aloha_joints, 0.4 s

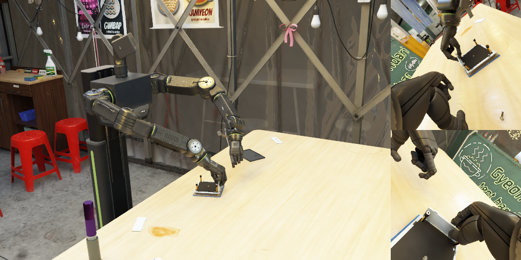R joints 87 22 -118 69 -114 26 -129, 662 -80 47, 5 7 -100, 93 35 7, 0, tips 13 33 104, 20 44 106, 5 45 105, -8 35 50, -18 34 46. L joints 90 22 -123 60 -42 31 132, 638 85 62, 0 0 -100, -50 87 -1, 30, tips 12 -10 91, 13 -68 91, 5 -37 62, -8 -34 55, -18 -33 49. Torso joints 682. Base. Camera 1540 -1478 837, -55 77 -31, 82 57 -5
[1.578, 0.376, -2.145, 1.054, -0.727, 0.544, 2.311, 0.37, 0.012, -0.010, 0.091, 0.013, -0.068, 0.091, 0.005, -0.037, 0.062, -0.008, -0.034, 0.055, -0.018, -0.033, 0.049, 1.519, 0.387, -2.067, 1.206, -1.996, 0.449, -2.257, 0.00, 0.013, 0.033, 0.104, 0.020, 0.044, 0.106, 0.005, 0.045, 0.105, -0.008, 0.035, 0.050, -0.018, 0.034, 0.046, 0.682, 0.000, 0.000, 0.000]

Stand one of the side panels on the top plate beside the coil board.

[1.578, 0.376, -2.145, 1.053, -0.726, 0.545, 2.311, 0.37, 0.012, -0.011, 0.090, 0.013, -0.068, 0.091, 0.005, -0.037, 0.062, -0.008, -0.034, 0.056, -0.018, -0.033, 0.049, 1.514, 0.387, -2.068, 1.201, -1.996, 0.444, -2.261, 0.00, 0.013, 0.039, 0.102, 0.020, 0.042, 0.105, 0.005, 0.042, 0.104, -0.008, 0.035, 0.050, -0.018, 0.034, 0.045, 0.682, 0.000, 0.000, 0.000]
